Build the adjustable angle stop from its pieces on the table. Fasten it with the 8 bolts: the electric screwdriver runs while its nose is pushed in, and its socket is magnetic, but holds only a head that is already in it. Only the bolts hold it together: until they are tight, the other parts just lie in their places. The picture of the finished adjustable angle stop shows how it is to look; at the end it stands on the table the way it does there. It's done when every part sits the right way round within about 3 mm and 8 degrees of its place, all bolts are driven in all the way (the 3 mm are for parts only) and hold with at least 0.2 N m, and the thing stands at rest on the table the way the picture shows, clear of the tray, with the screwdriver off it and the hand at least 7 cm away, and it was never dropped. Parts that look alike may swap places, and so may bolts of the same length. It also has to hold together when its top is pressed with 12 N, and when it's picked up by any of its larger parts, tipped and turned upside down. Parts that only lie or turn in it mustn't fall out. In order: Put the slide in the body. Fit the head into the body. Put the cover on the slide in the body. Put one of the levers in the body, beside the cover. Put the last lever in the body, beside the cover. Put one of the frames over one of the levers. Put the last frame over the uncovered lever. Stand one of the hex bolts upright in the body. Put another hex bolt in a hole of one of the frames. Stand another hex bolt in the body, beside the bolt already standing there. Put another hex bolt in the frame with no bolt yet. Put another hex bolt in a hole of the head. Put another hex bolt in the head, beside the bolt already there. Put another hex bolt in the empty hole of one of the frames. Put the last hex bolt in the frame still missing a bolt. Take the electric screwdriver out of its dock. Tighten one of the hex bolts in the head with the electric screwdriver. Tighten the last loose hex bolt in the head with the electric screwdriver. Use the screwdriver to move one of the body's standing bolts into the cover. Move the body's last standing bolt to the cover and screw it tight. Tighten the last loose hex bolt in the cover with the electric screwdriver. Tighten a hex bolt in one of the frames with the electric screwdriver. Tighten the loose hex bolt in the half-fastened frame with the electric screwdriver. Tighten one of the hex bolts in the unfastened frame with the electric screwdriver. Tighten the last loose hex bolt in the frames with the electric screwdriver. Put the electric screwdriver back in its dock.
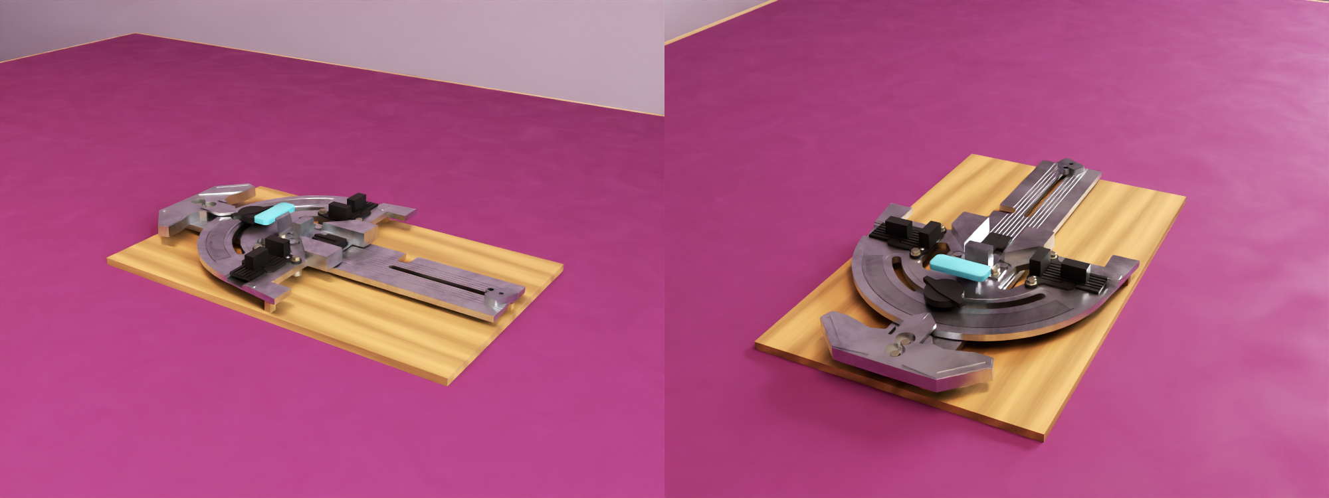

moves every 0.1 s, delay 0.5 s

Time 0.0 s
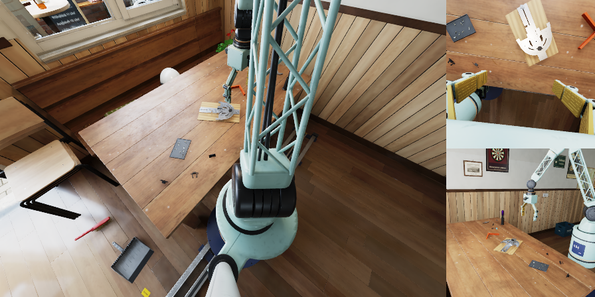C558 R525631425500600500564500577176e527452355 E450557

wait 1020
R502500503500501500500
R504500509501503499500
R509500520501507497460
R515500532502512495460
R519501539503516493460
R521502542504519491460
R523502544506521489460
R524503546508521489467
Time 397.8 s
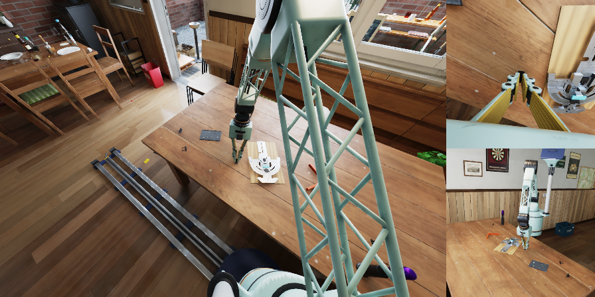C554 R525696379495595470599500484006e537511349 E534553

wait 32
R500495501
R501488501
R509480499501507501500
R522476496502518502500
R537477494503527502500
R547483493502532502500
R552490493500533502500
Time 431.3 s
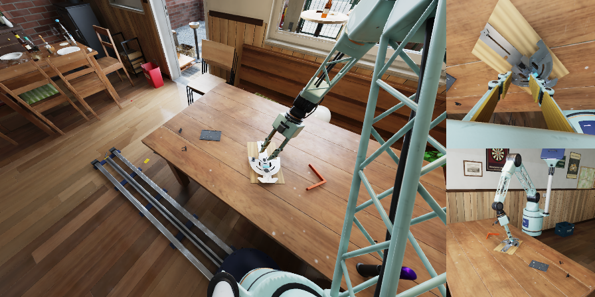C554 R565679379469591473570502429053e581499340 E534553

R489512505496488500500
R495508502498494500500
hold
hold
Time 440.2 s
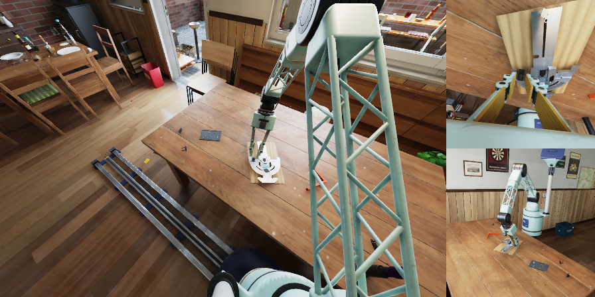C554 R553688382485586450596500471014e562520356 E534553

hold
hold
hold
hold
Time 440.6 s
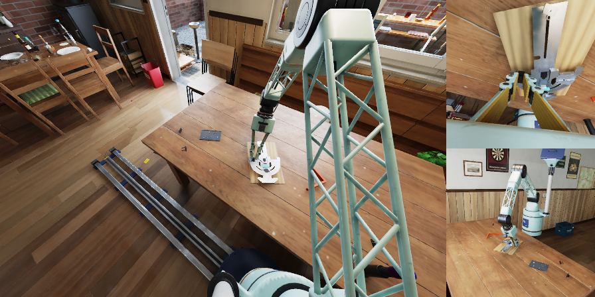C554 R553691381485586450596500471015e562521356 E534553

hold
hold
hold
hold
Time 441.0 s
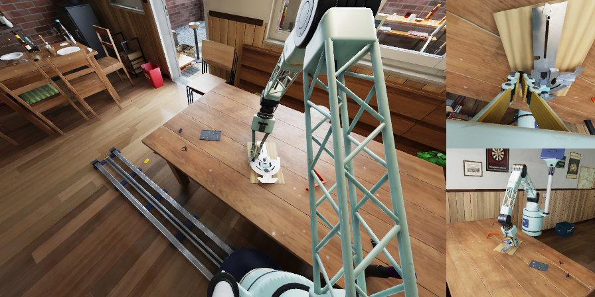C554 R553691381485586451596500471006e562521356 E534553

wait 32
R500499500
R500494500
R501488499501502499500
R506481498503510498500
R513478496506518497500
R520482494508525497500
R525489492507529496500
R529495493506530496500
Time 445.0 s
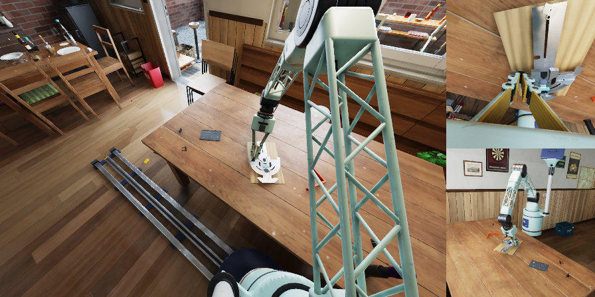C554 R553688381485586452595500470006e562518355 E534553

R529498493505530495500
R530501493505529494500
R530503492504529493500
R530505492503529493500
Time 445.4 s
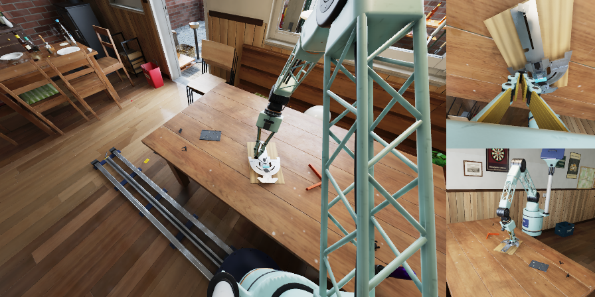C554 R561681379476592468579499439006e573504344 E534553

R528508492503528493500
R524512492502525493500
R520513493501521493500
R513512495500515494500
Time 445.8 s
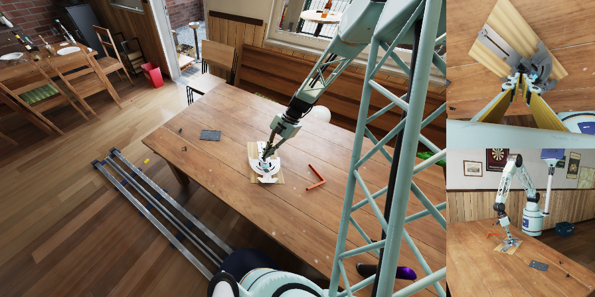C554 R572681376472595484549500413006e585496336 E534553

R507509497500508496500
R503505498500503498500
R501502499
hold
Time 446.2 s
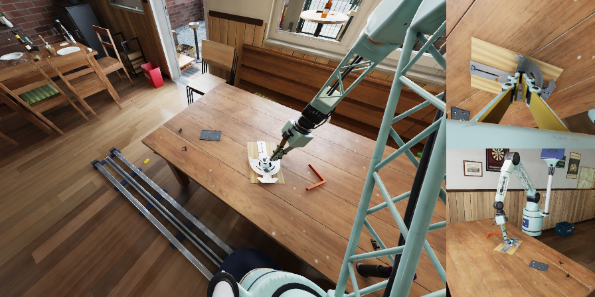C554 R584686373477597498510501400006e592494333 E534553

hold
hold
hold
hold
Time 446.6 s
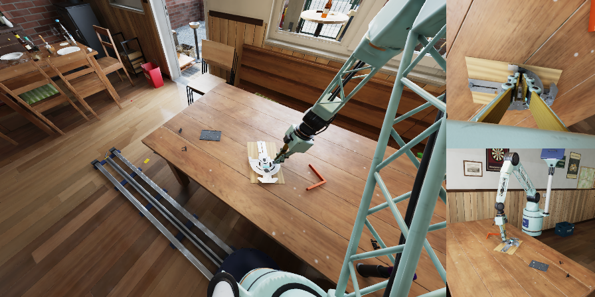C554 R587689372481598501498501400006e592495333 E534553

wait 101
R501501501
R502502502
hold
R500501500
hold
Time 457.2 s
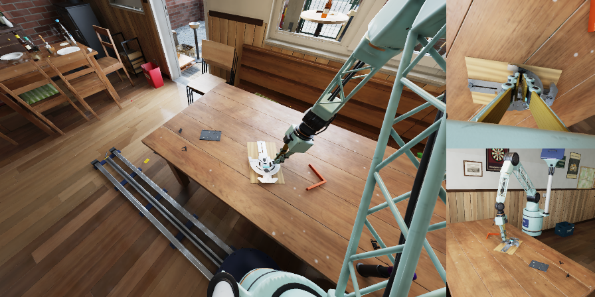C554 R587689372481598501498501400006e592495333 E534553

hold
hold
hold
hold
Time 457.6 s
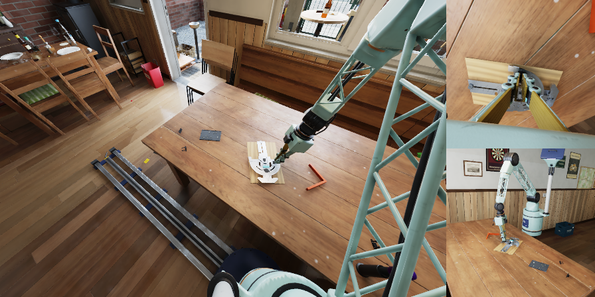C554 R588690372481598501498501400006e592495334 E534553

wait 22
R500500500499500500500
hold
hold
hold
hold
hold
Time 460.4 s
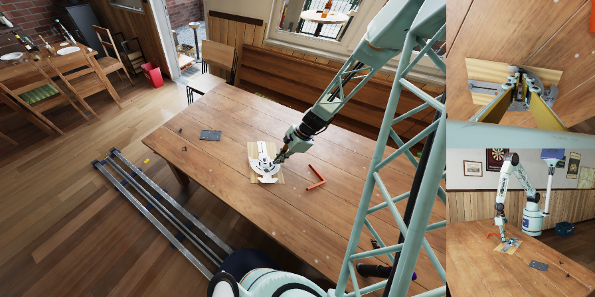C554 R588690372481598500498500400006e592495334 E534553

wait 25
R500502500
R500504500
R500504500
R500502500
R500502500
hold
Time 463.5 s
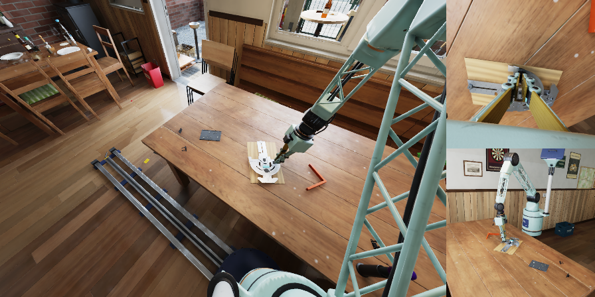C554 R588690372481598500498500400006e592496334 E534553

hold
hold
hold
hold
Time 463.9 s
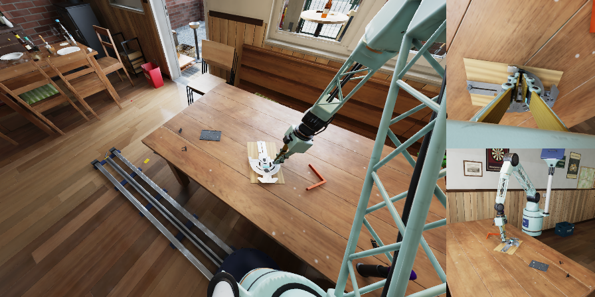C554 R588691372481598500498500400006e592496335 E534553

hold
hold
hold
hold
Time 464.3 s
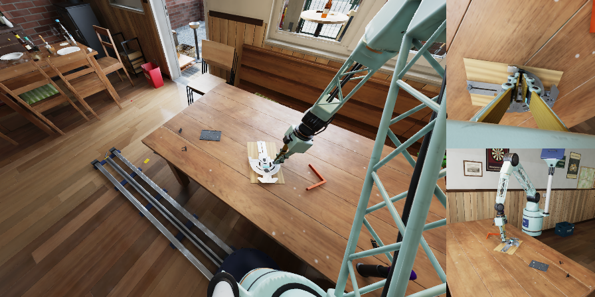C554 R588691372481598500498500400006e592496335 E534553

hold
hold
hold
hold
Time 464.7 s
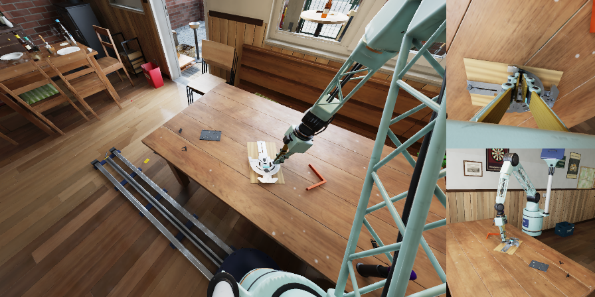C554 R588691372481598500498500400006e592496335 E534553

hold
hold
hold
hold
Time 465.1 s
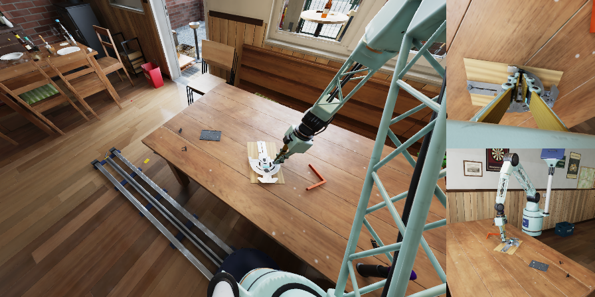C554 R588691372481598500498500400006e592496335 E534553

hold
hold
hold
hold
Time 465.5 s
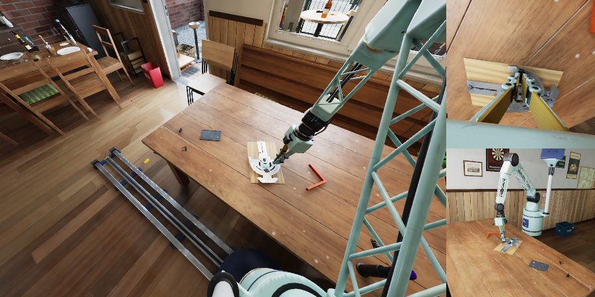C554 R588691372481598500498500400006e592496335 E534553

hold
hold
hold
hold
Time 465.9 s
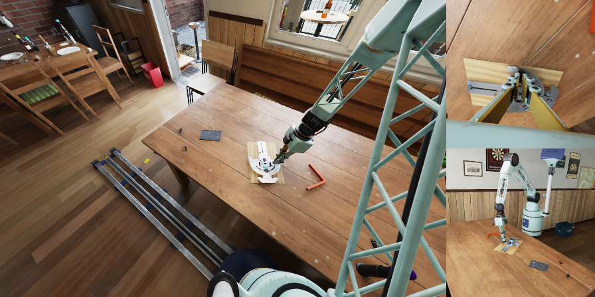C554 R588691372481598500498499400006e592496335 E534553

hold
hold
hold
hold
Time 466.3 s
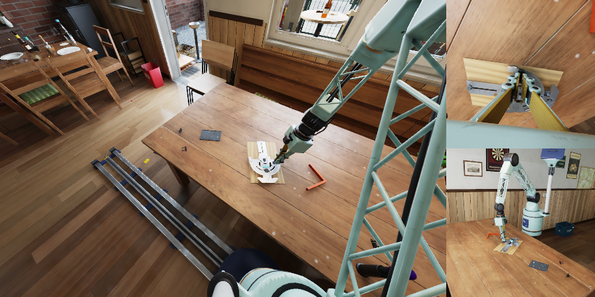C554 R588691372481598500498500400006e592496335 E534553

hold
hold
hold
hold
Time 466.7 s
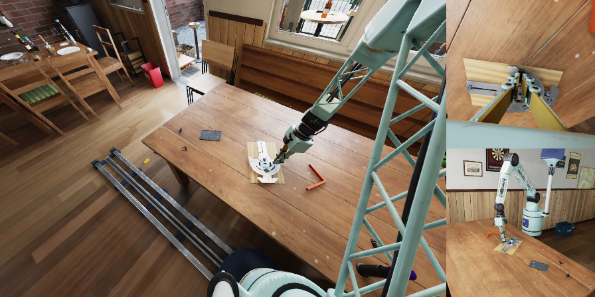C554 R588691372481598500498500400006e592496335 E534553

hold
hold
hold
hold
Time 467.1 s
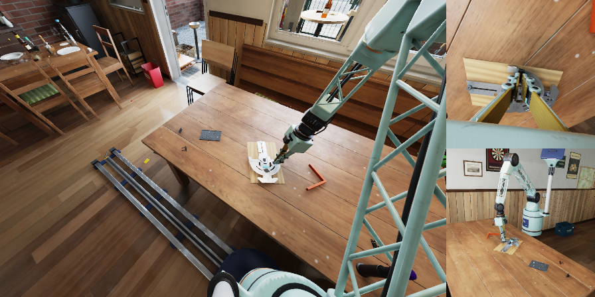C554 R588691372481598500498500400006e592496335 E534553

hold
hold
hold
hold
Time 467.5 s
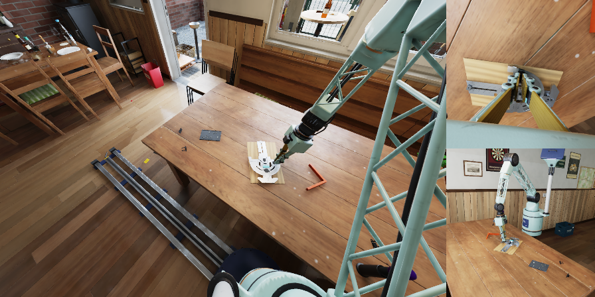C554 R588691372481598500498500400006e592496335 E534553

hold
hold
hold
hold
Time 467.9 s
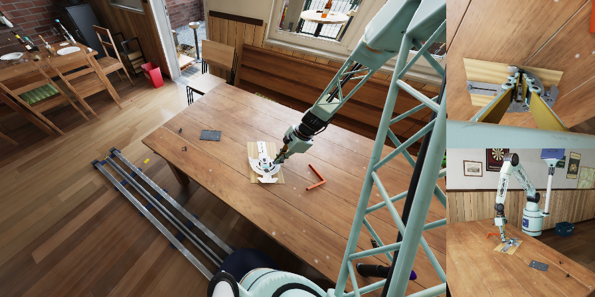C554 R588691372481598500498500400006e592496335 E534553

hold
hold
hold
hold
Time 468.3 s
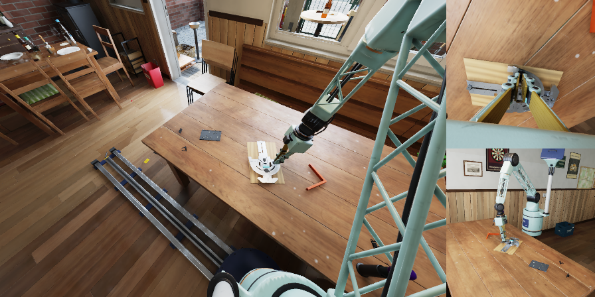C554 R588691372481598500498500400006e592496335 E534553

hold
hold
hold
hold
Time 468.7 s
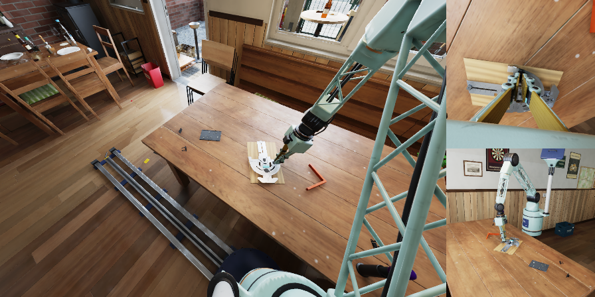C554 R588691372481598500498500400006e592496335 E534553

hold
hold
hold
hold
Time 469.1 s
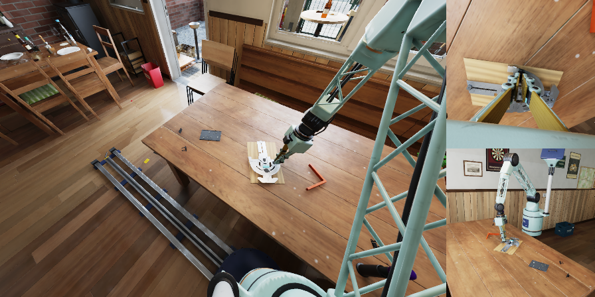C554 R588691372481598500498500400006e592496335 E534553

hold
hold
hold
hold
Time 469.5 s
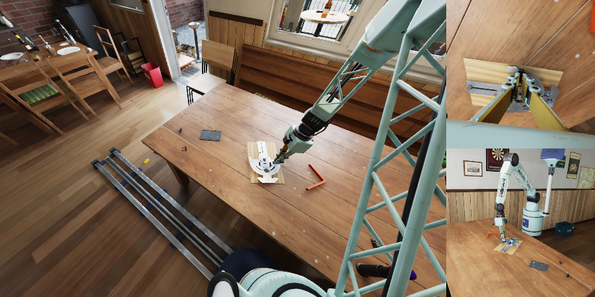C554 R588691372481598500498500400006e592496335 E534553

hold
hold
hold
hold
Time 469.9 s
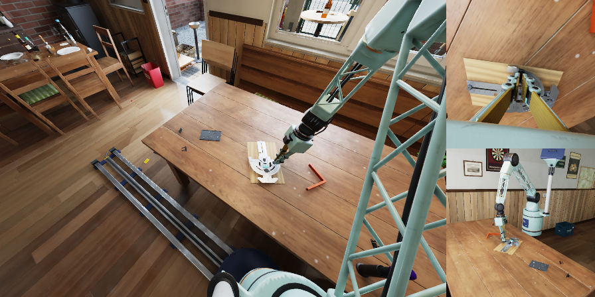C554 R588691372481598500498499400006e592496335 E534553

hold
hold
hold
hold
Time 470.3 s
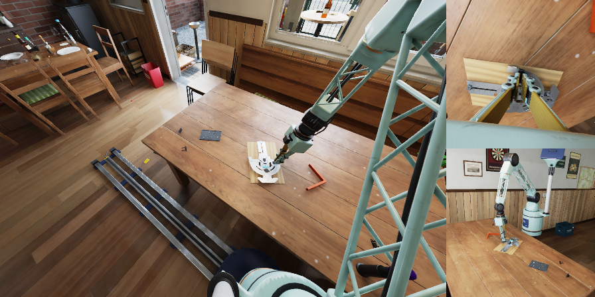C554 R588691372481598500498499400006e592496335 E534553

hold
hold
hold
hold
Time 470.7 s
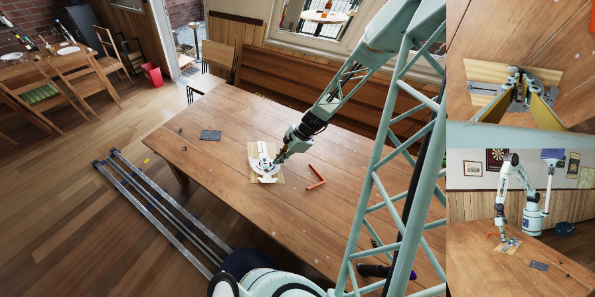C554 R588691372481598500498500400006e592496335 E534553

hold
hold
hold
hold
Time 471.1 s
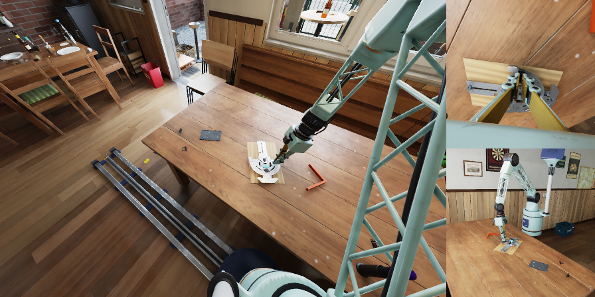C554 R588691372481598500498500400006e592496335 E534553

hold
hold
R500502500501500500514
R501502500500500500507
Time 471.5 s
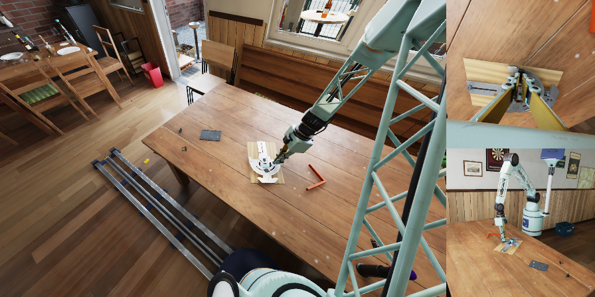C554 R588691372481598500498500400006e592496335 E534553

hold
hold
hold
hold
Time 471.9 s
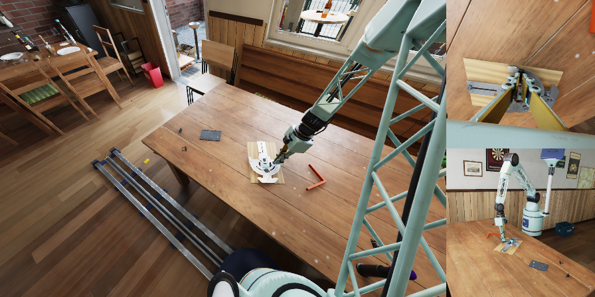C554 R588691372481598501498500400006e592496334 E534553

hold
hold
hold
hold
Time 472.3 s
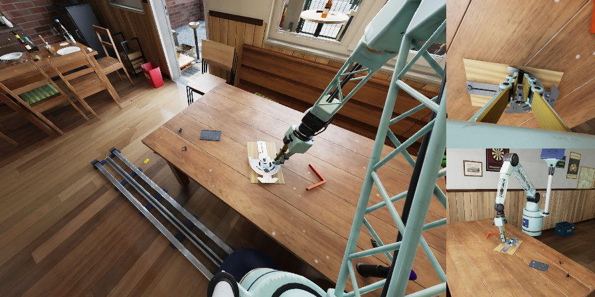C554 R588691372481598500498500400013e593497335 E534553

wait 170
R500497500
R500491501
R495486504
R484484509499500501500
R470488514498500501540
R459494518497500501540
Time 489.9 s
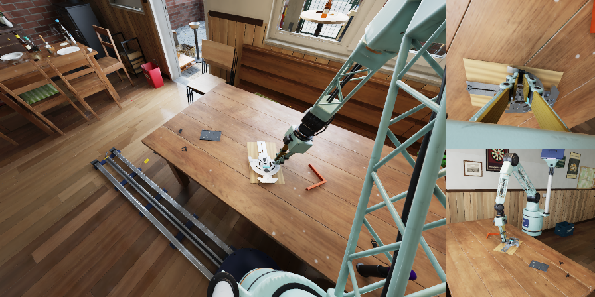C554 R588690372481598500498500400013e592496334 E534553

R453498519496499502540
R453499519496499502540
R454500520497499501500
R454501521497499501500
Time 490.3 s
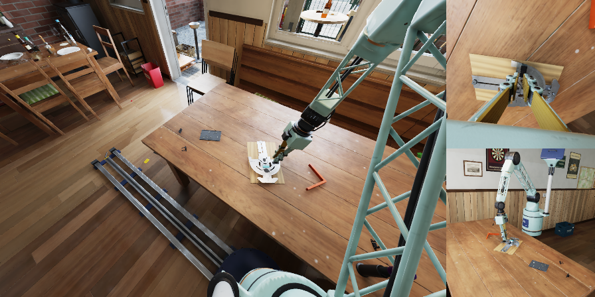C554 R579685377480598499498498400017e586493333 E534553

R454503521497499501500
R454504521498499501500
R452503521498499501500
R452501521498499500500
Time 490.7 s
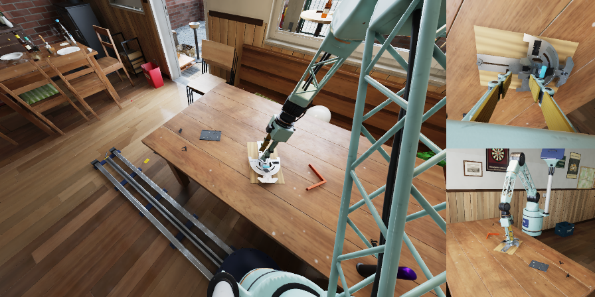C554 R558684385480598492500492400064e571495338 E534553

R452501521499499500500
R452503521499500499500
R452503521499500499500
R453502520500500499500
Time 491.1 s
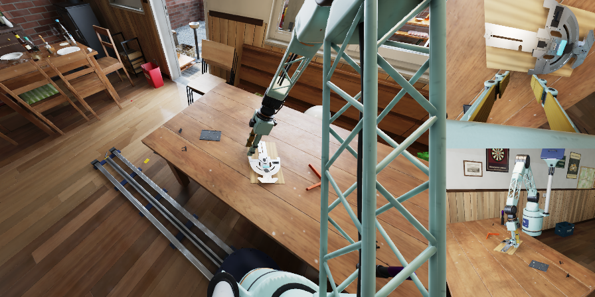C554 R540685393481597487501487401064e556501344 E534553

R454500519500500499500
R454501518501501498500
R453503519501501498500
R452501518501501498500
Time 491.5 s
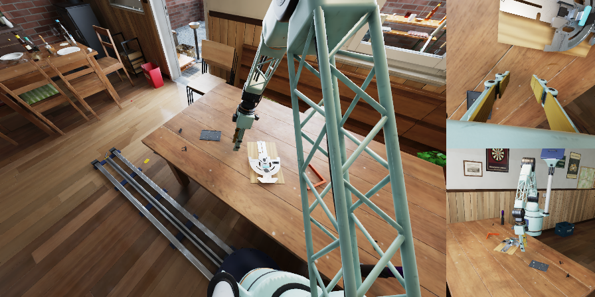C554 R519686402485597483502483401064e540508348 E534553

R453501518501502498500
R454500518502502498500
R454501518503502498500
R454502519503502498500
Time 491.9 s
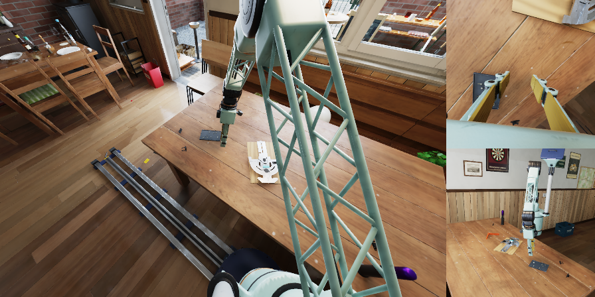C554 R499686410489598482500482402064e525515349 E534553

R454502520503502497500
R455502522503503497500
R453502522504503498500
R453502521505503498500
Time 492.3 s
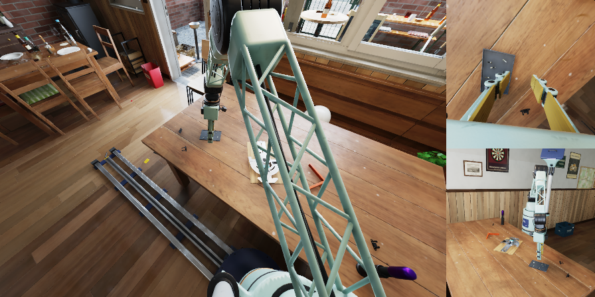C554 R479686418493598483497483402064e511522350 E534553

R452502520505504498500
R452503522506505498500
R454504522506505498500
R457505519506504498500
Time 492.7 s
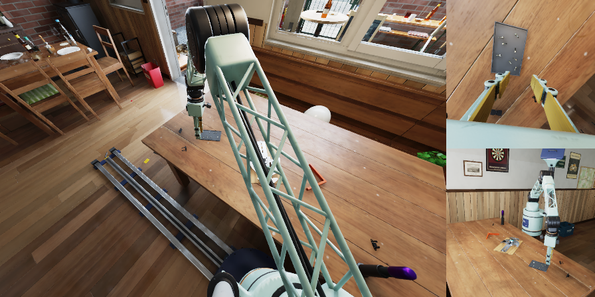C554 R458687427498599486492486401064e497534351 E534553

R462504516506503499500
R469502513506503501500
R477501511505502502500
R485502508504501501500
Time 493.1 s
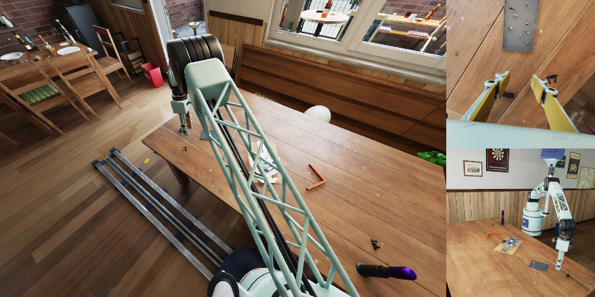C554 R435688437503600492484492402064e484548350 E534553

R490501505503500501500
hold
hold
hold
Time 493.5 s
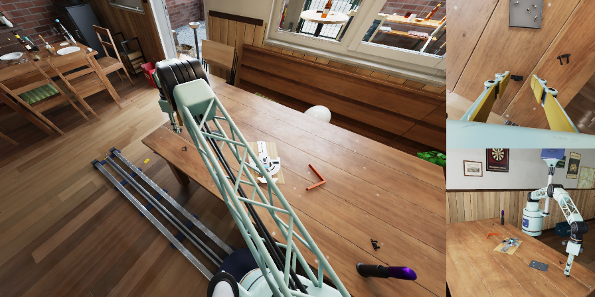C554 R424688441504600497481498402064e476559350 E534553

hold
hold
hold
R500500500
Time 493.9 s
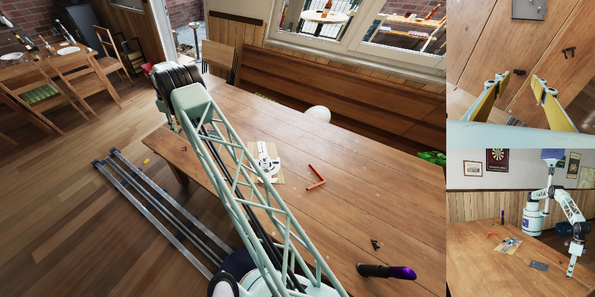C554 R421689442503600499481500402064e474560349 E534553

hold
hold
hold
hold
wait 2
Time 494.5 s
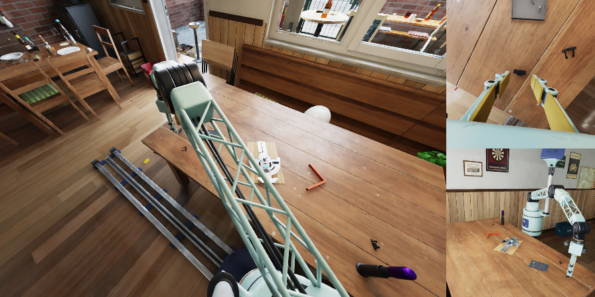C554 R421689442503600499481500402064e474559349 E534553

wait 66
R500501500500500500484
R500504501
R500509502500501500500
R500514502
R501516502
R500513502501500500500
R500508501
R500505499
R500502500500500500460
